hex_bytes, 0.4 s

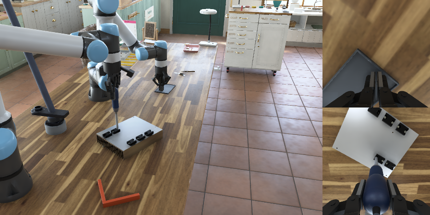R -209 537 1189, 0 100 -1, -22 -1 -98, 34. L 0 747 1738, 1 100 0, -94 1 -35, 3. Camera 781, 0 46 89, 100 0 0

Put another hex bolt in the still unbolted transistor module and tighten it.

8107F982A800800800B747857FA815800800800EC3
